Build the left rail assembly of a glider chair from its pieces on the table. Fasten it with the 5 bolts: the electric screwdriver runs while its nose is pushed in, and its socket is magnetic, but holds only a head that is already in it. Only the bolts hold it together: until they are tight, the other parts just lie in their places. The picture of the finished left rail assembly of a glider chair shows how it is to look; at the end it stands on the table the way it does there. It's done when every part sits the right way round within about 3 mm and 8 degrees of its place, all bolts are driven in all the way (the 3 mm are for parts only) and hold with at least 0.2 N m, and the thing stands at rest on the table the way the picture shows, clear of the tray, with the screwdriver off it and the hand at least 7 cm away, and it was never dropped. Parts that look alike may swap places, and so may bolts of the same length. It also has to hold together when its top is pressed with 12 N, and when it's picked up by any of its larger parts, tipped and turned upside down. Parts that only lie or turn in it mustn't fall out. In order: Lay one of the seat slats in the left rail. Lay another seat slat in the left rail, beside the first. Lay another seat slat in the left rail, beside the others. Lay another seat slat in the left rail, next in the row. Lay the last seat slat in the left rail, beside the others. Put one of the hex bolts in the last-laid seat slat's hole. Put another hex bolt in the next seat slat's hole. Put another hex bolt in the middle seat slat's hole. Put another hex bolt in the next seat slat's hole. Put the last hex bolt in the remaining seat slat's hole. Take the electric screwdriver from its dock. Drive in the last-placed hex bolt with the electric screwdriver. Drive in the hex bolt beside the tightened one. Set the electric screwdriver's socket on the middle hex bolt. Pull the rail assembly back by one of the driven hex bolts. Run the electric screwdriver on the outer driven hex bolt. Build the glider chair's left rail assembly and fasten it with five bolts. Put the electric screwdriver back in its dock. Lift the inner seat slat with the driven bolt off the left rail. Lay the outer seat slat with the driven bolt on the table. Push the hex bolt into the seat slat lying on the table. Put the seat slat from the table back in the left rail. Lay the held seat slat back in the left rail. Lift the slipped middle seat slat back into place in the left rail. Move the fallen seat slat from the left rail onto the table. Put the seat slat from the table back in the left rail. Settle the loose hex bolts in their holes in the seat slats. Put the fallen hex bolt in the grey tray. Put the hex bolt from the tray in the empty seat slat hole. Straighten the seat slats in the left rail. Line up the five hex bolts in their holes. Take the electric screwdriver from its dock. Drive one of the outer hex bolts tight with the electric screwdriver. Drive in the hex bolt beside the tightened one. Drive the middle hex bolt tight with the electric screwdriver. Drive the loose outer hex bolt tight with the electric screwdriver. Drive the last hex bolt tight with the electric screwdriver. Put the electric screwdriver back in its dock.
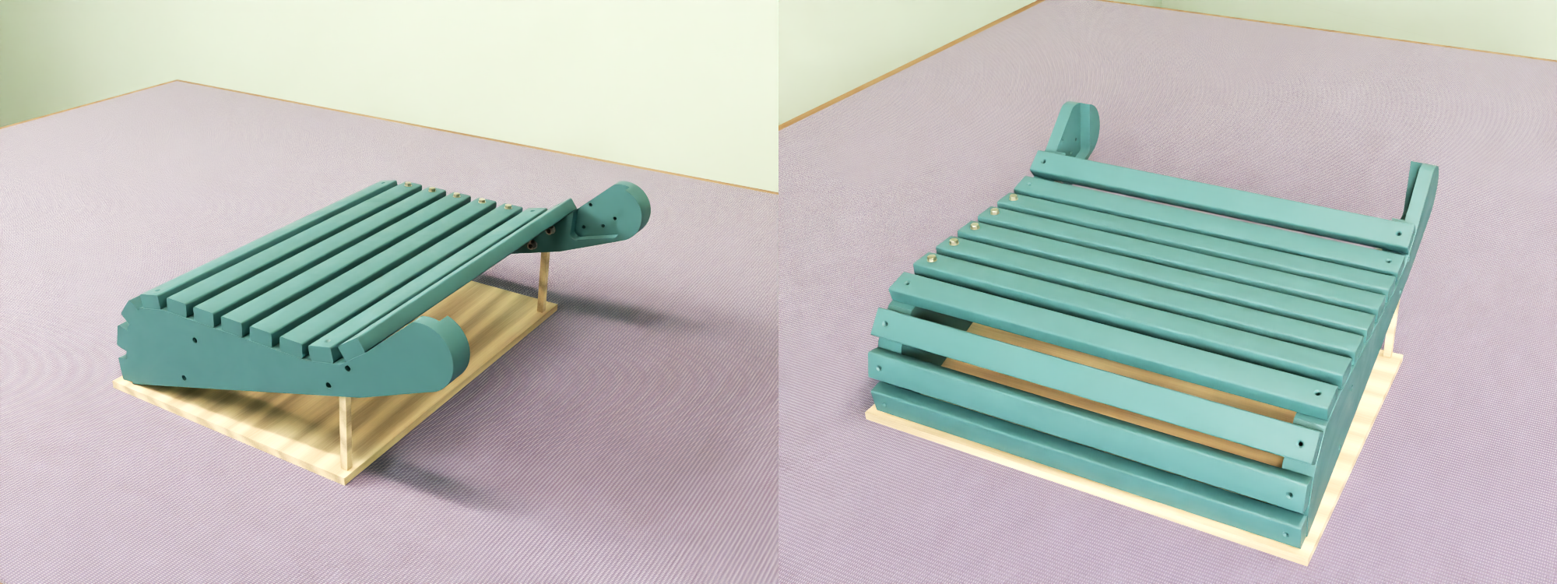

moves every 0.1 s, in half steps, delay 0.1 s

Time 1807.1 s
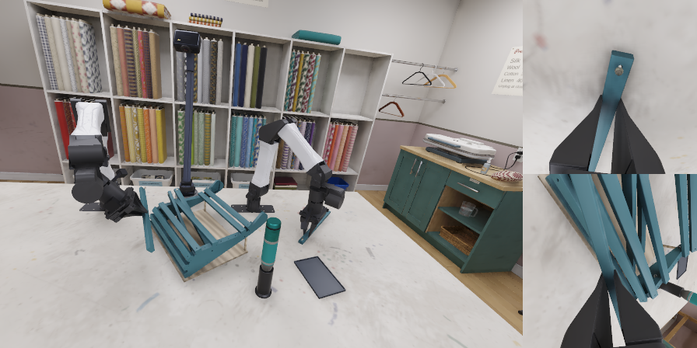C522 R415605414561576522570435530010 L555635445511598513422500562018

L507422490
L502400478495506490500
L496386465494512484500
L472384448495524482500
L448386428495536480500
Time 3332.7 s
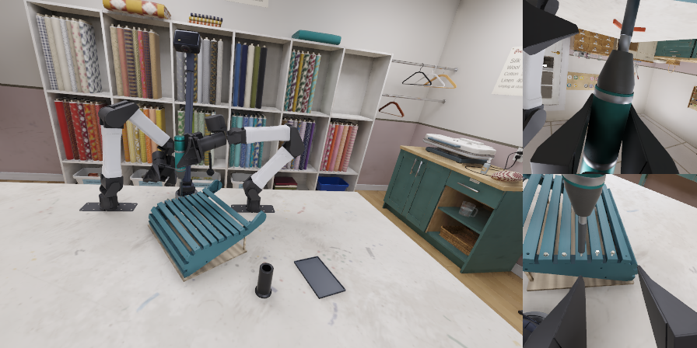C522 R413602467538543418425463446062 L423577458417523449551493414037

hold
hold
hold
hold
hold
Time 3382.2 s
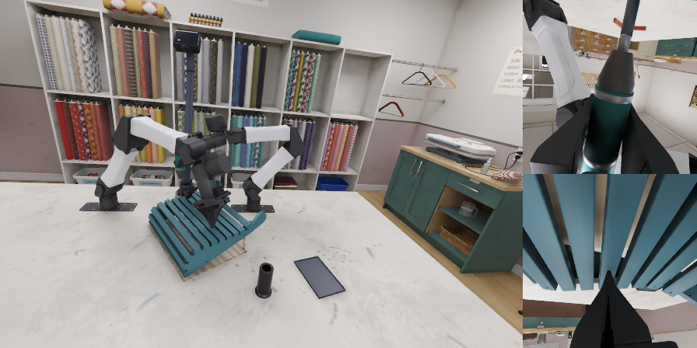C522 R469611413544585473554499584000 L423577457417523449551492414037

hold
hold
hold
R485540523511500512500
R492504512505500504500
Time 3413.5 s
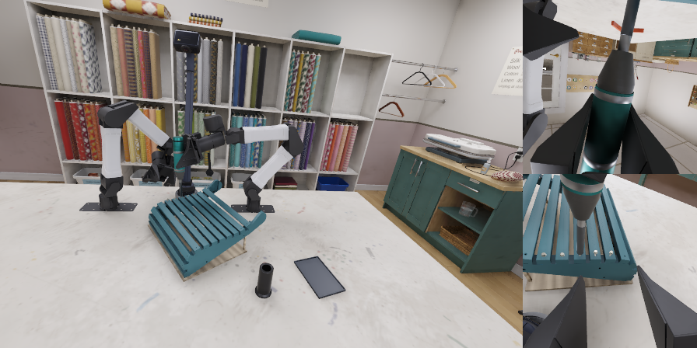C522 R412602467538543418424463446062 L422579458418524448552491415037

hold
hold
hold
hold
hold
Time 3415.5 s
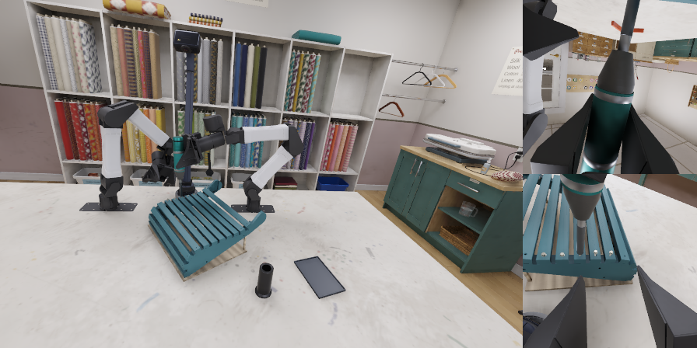C522 R412602467538543418425463446062 L422579458418524448552491415037

hold
hold
hold
hold
hold
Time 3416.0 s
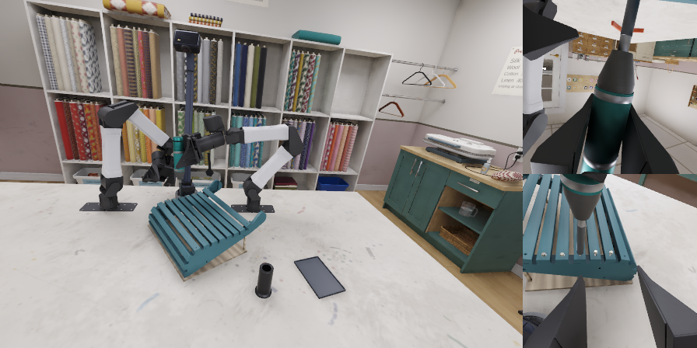C522 R412602467538543418425463446062 L422579458418524448552491415037

hold
hold
hold
hold
hold
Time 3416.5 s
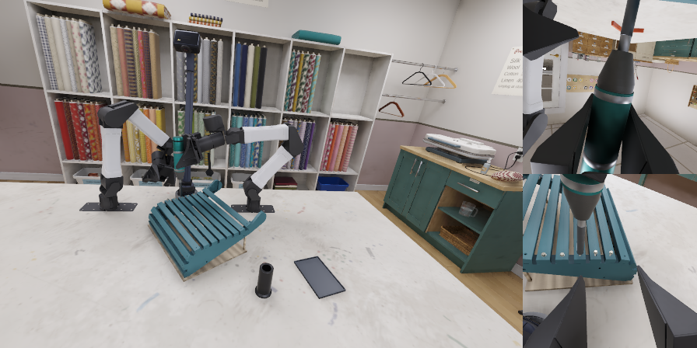C522 R412602467538543418425463446062 L422579458418524448552491415037

hold
hold
hold
hold
hold
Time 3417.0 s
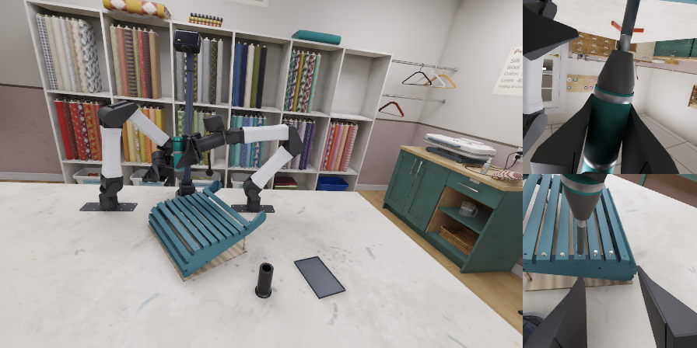C522 R412602467538543418425463446062 L422579458418524448552491415037

hold
hold
hold
hold
hold
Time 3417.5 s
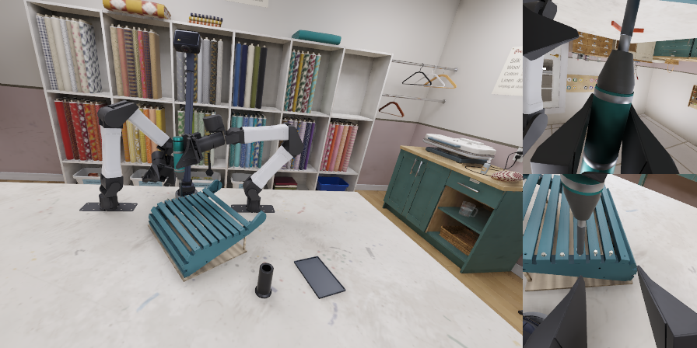C522 R412602467538543418425463446062 L422579458418524448552491415037

hold
hold
hold
hold
hold
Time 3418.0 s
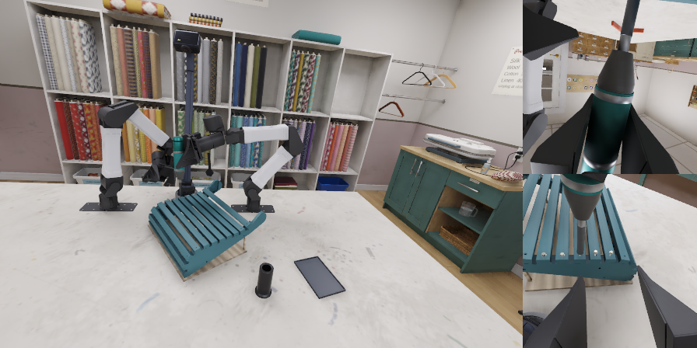C522 R412602467538543418425463446062 L422579458418524448552491415037

hold
hold
hold
hold
L490446497
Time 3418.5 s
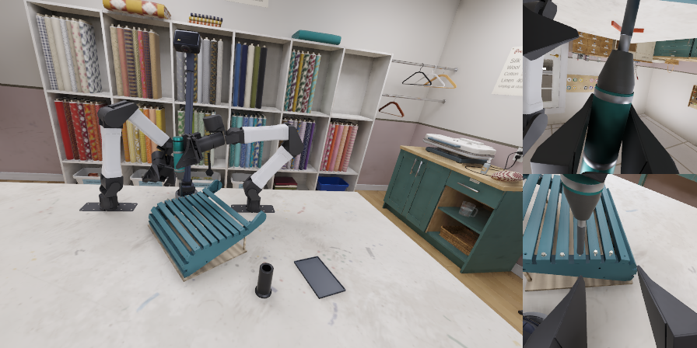C522 R412602467538543418425463446062 L422579458418524448552491415037

L497444497
L499442498
hold
hold
hold
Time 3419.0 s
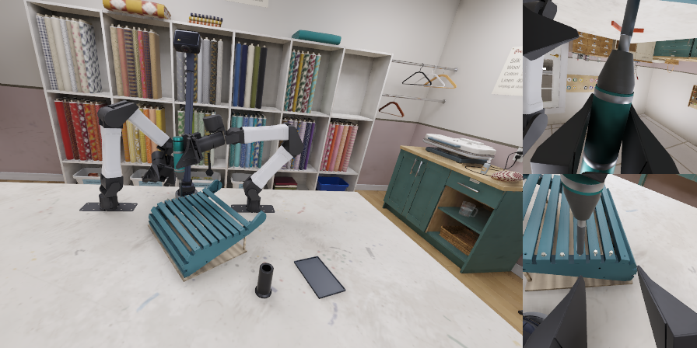C522 R412602467538543418425463446062 L422579458418524448552491415037

hold
hold
hold
hold
hold
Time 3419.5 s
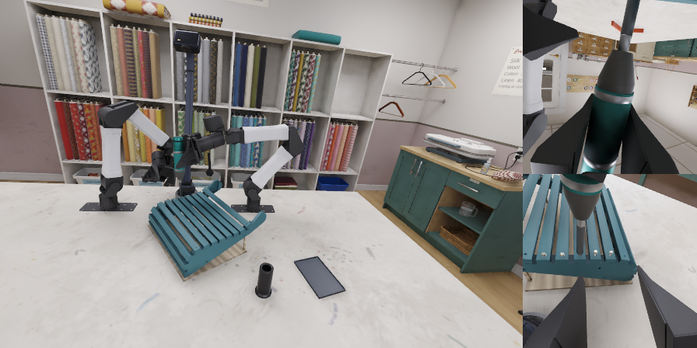C522 R412602467538543418425463446062 L423578458418524448552491415037

hold
hold
hold
hold
hold
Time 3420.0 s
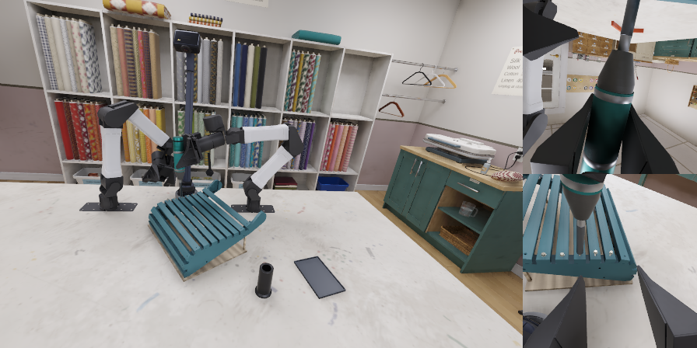C522 R412602467538543418425463446062 L423578458418525448552491415037

hold
hold
hold
hold
hold
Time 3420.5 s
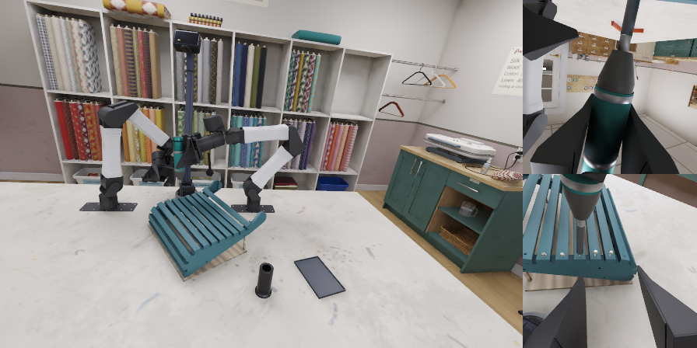C522 R412602467538543418425463446062 L423579458418525448552491415037

hold
hold
hold
hold
hold
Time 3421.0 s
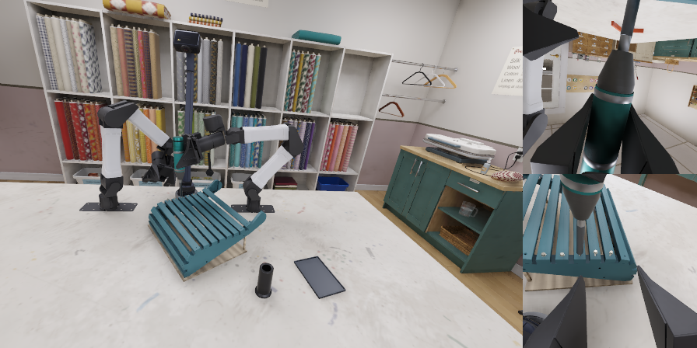C522 R412602467538543418425463446062 L423579458418525448552491415037

hold
hold
hold
hold
hold
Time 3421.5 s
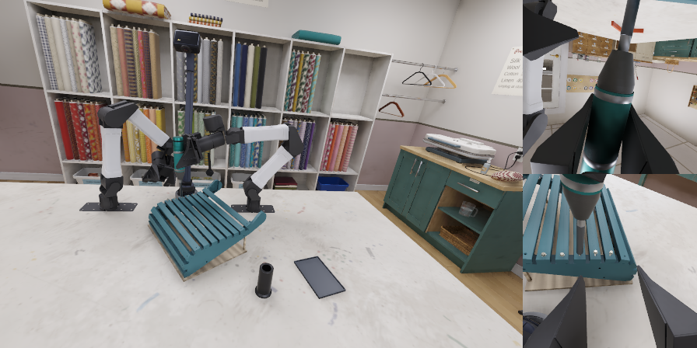C522 R412602467538543418425463446062 L423579458418525448552491415037

hold
hold
hold
hold
hold
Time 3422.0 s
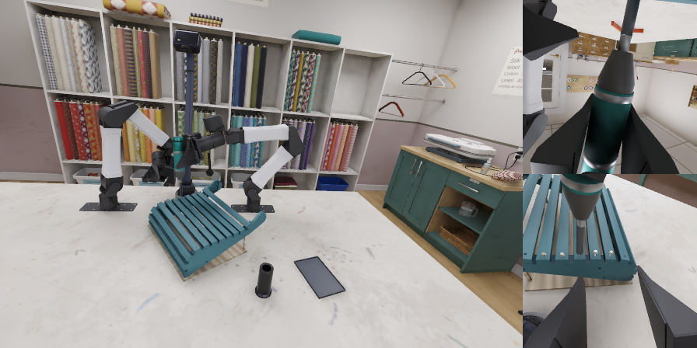C522 R412602467538543418425463446062 L423579458418525448552491415037

hold
hold
hold
hold
hold
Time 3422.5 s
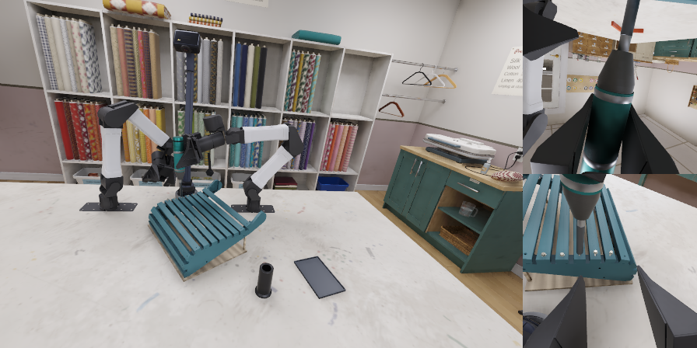C522 R412602467538543418425463446062 L423579458418525448552491415037

hold
hold
hold
hold
hold
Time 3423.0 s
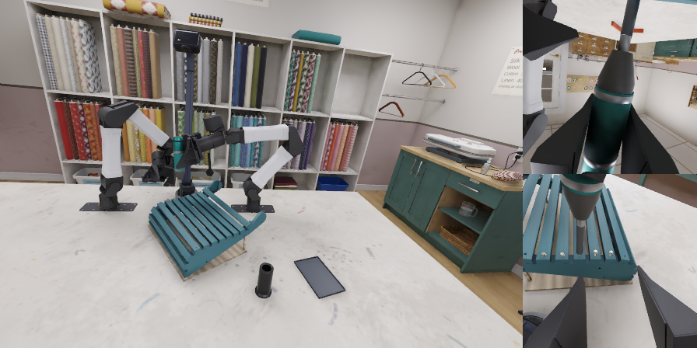C522 R412602467538543418425463446062 L423579458418525448552491415037

hold
hold
hold
hold
hold
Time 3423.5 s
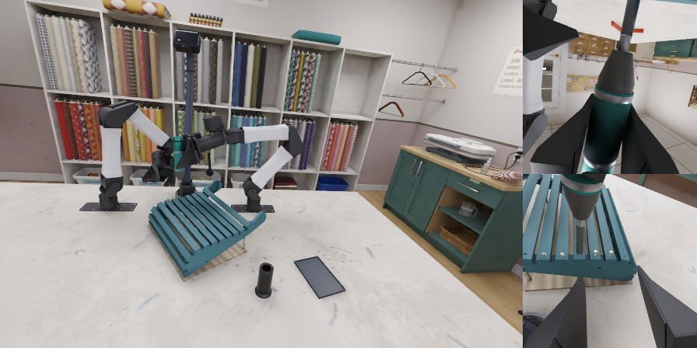C522 R412602467538543418425463446062 L423579458418525448552491415037

hold
hold
hold
hold
hold
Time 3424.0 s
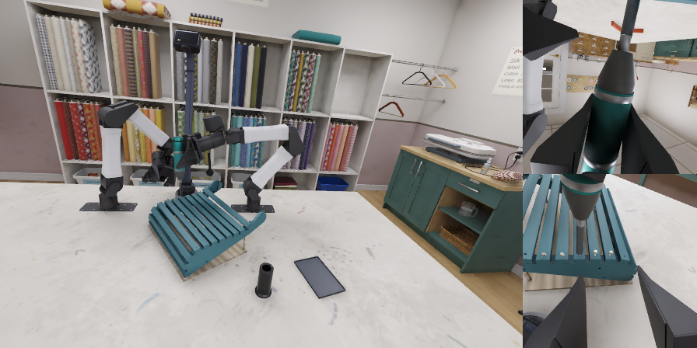C522 R412602467538543418425463446062 L423579458418525448552491415037

hold
hold
hold
hold
hold
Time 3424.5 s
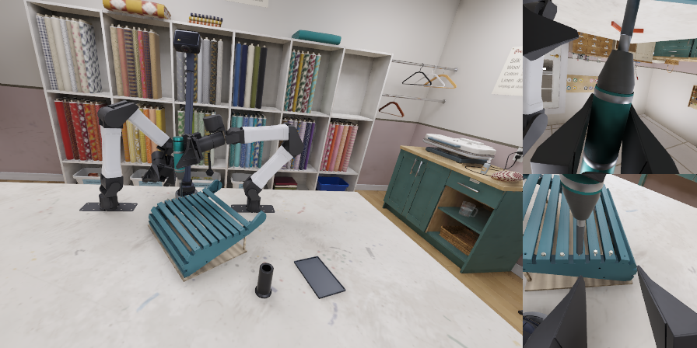C522 R412602467538543418425463446062 L423579458418525448552491415037

hold
hold
hold
hold
hold
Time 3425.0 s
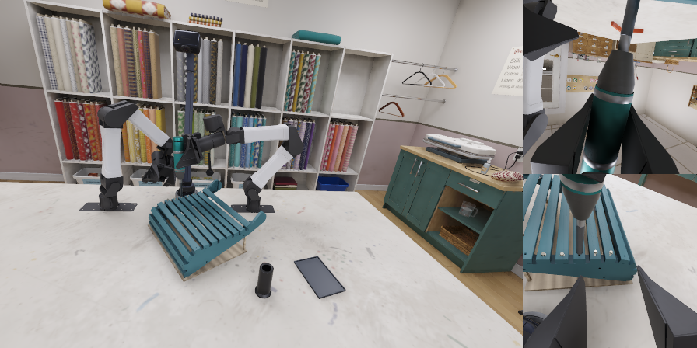C522 R412602467538543418425463446062 L423579458418525448552491415037

hold
hold
hold
hold
hold
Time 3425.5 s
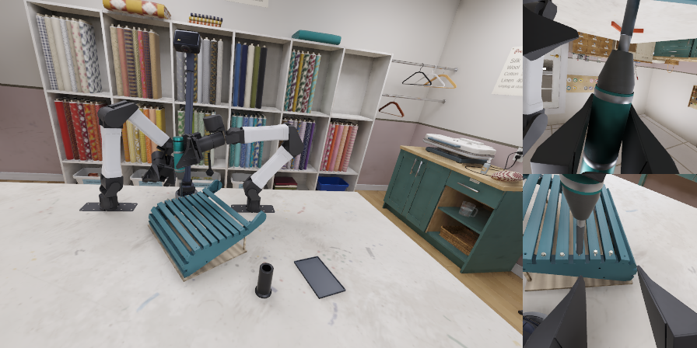C522 R412602467538543418425463446062 L423579458418525448552491415037

hold
hold
hold
hold
hold
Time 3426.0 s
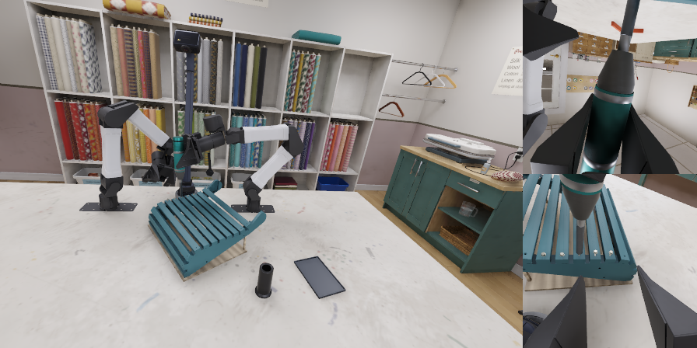C522 R412602467538543418425463446062 L423579458418525448552491415037

hold
L495442496
hold
L497442497
hold
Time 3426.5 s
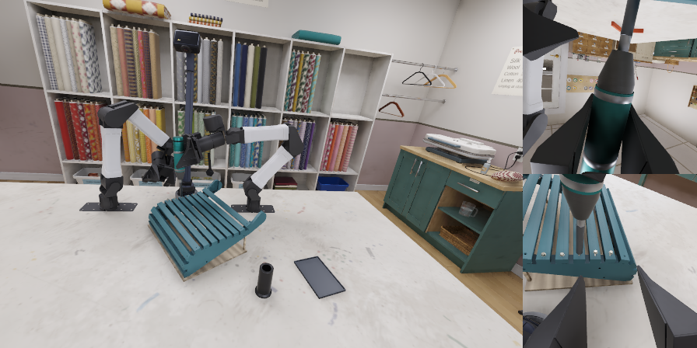C522 R412602467538543418425463446062 L423579458418525448552491415037

hold
hold
hold
hold
hold
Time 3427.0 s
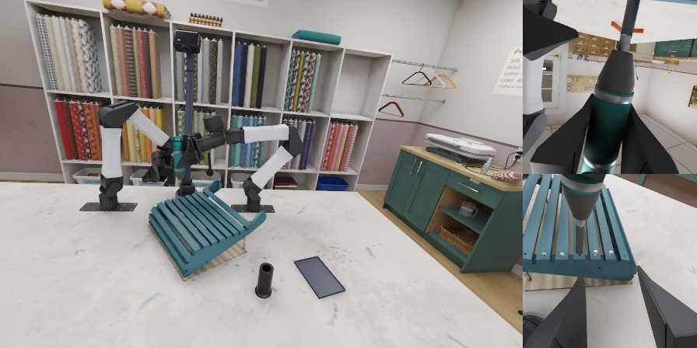C522 R412602467538543418425463446062 L423579458418525448552491415037

hold
hold
hold
hold
hold
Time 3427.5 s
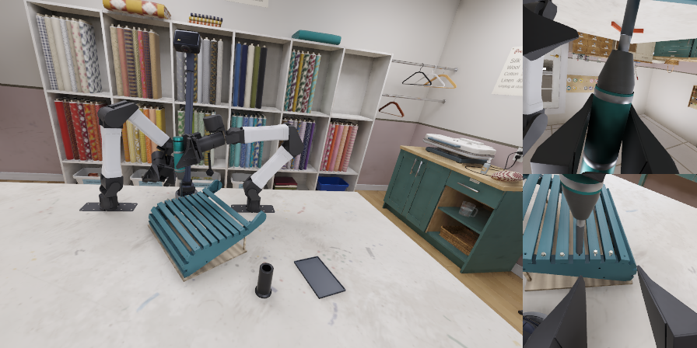C522 R412602467538543418425463446062 L423579458418525448552491415037

hold
hold
hold
hold
hold
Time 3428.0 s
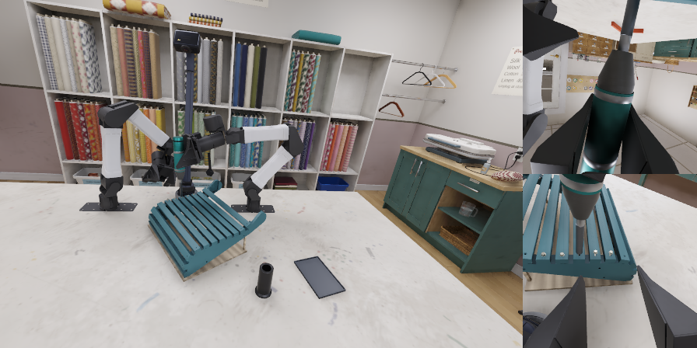C522 R412602467538543418425463446062 L423579458418525448552491415037

hold
hold
hold
hold
hold
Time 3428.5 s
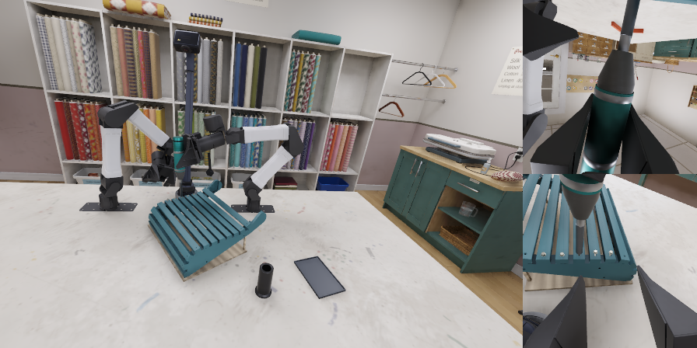C522 R412602467538543418425463446062 L423579458418525448552491415037

hold
hold
hold
hold
hold
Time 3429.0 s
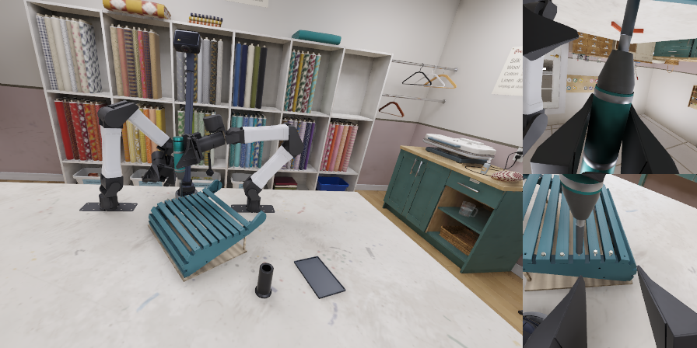C522 R412602467538543418425463446062 L423579458418525448552491415037

hold
hold
hold
hold
hold
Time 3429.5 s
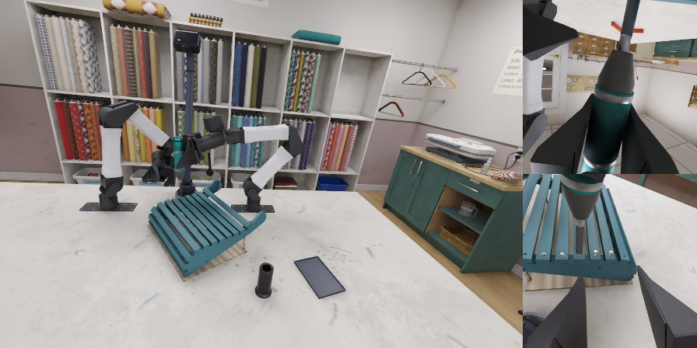C522 R412602467538543418425463446062 L423579458418525448552491415037

hold
hold
hold
hold
hold
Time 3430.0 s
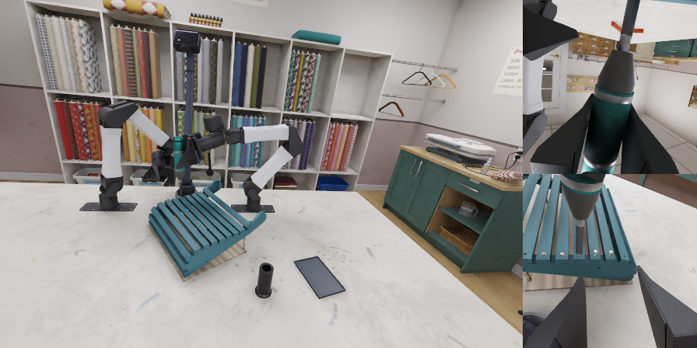C522 R412602467538543418425463446062 L423579458418525448552491415037

hold
hold
hold
hold
hold
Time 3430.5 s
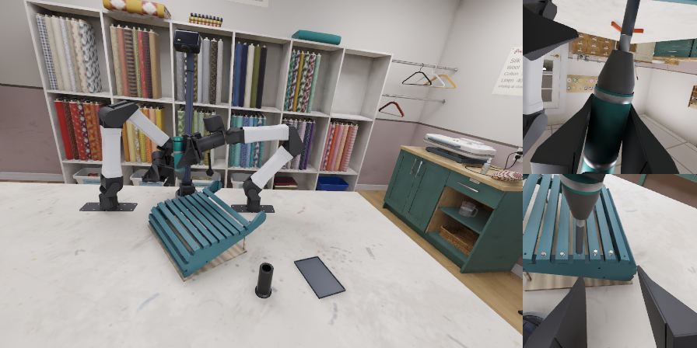C522 R412602467538543418425463446062 L423579458418525448552491415037

hold
hold
hold
hold
hold
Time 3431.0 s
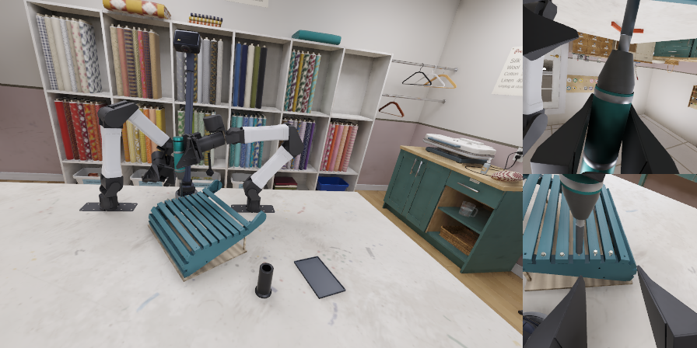C522 R412602467538543418425463446062 L423579458418525448552491415037

hold
hold
hold
hold
hold
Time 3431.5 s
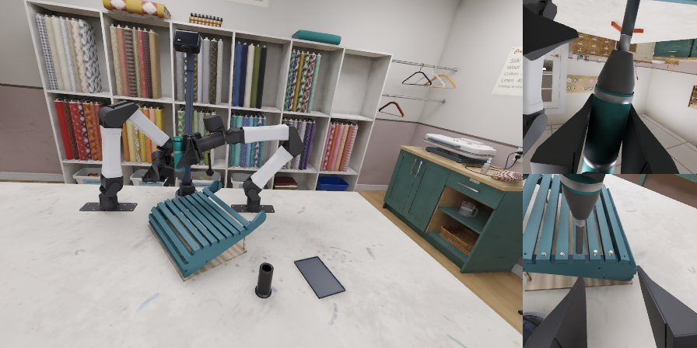C522 R412602467538543418425463446062 L423579458418525448552491415037

hold
hold
hold
hold
hold
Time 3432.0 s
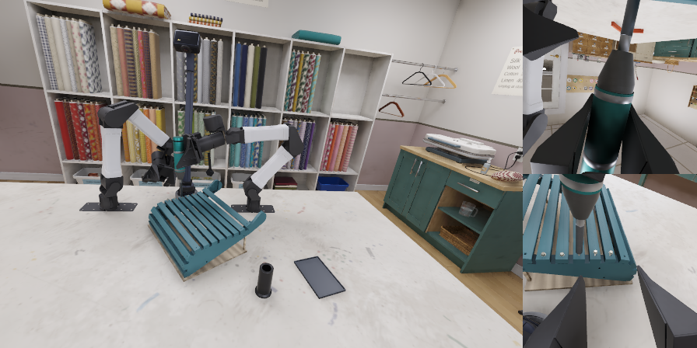C522 R412602467538543418425463446062 L423579458418525448552491415037

hold
hold
hold
hold
hold
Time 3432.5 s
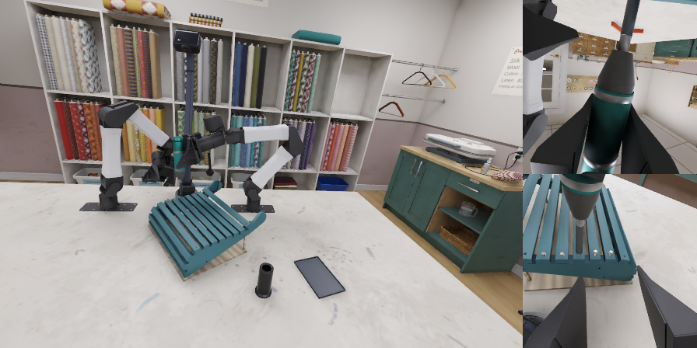C522 R412602467538543418425463446062 L423579458418525448552491415037

hold
hold
hold
hold
hold
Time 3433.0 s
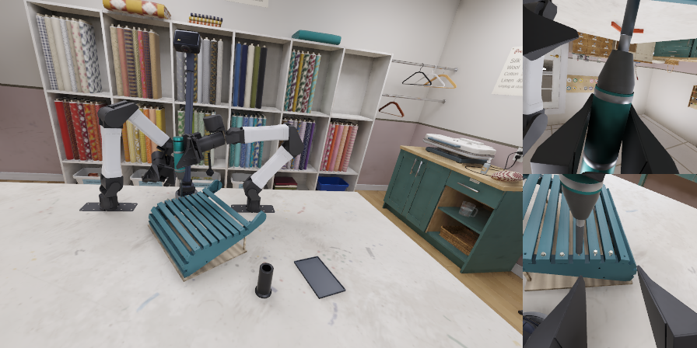C522 R412602467538543418425463446062 L423579458418525448552491415037

hold
hold
hold
hold
hold
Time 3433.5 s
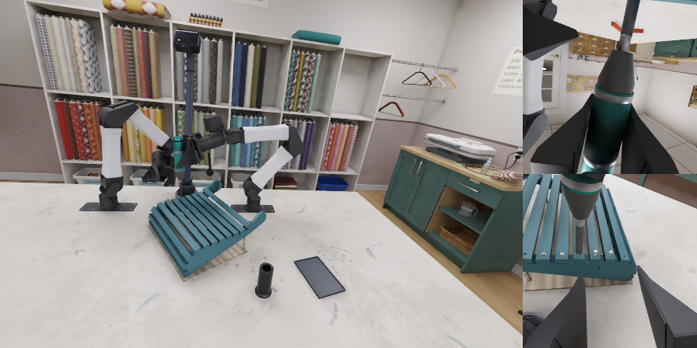C522 R412602467538543418425463446062 L423579458418525448552491415037

hold
hold
hold
L495446496
L494466498499500512500
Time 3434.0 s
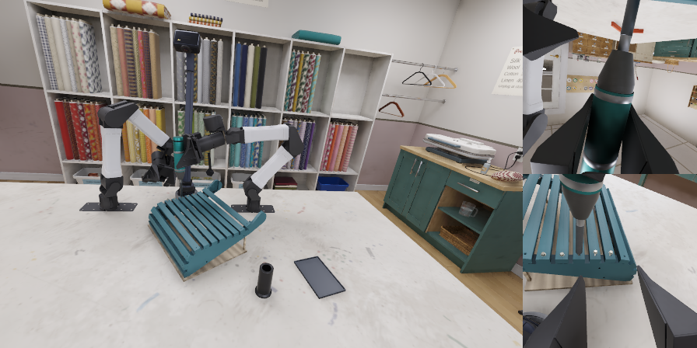C522 R412602467538543418425463446062 L423579458418525448552491415037

L496498499500500500500
L507548504506502481500
L522598509509502461500
L526610510511502455500
L529610508
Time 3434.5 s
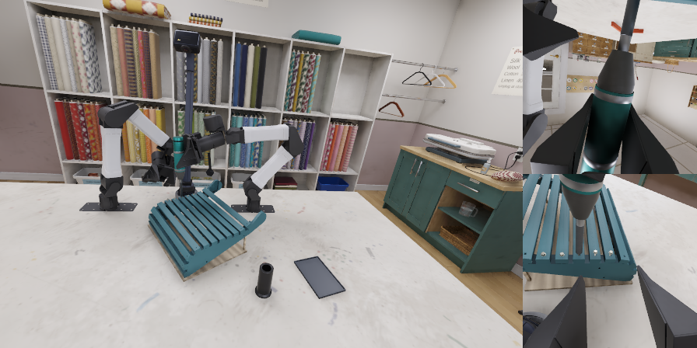C522 R412602467538543418425463446062 L423579458418525448551491415037

hold
hold
hold
L533594508509500461500
hold
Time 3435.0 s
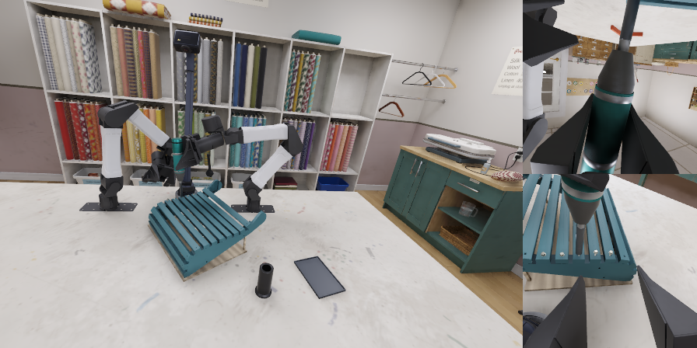C522 R412602467538543418425463446062 L422581458419527448551490415037

hold
hold
hold
hold
hold
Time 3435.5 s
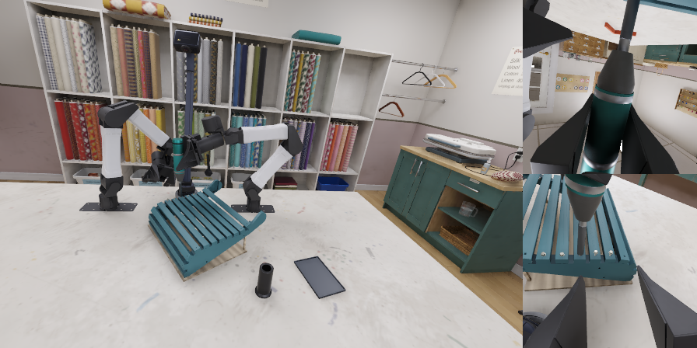C522 R412602467538543418425463446062 L423581457421527445555495417037

hold
hold
hold
hold
hold
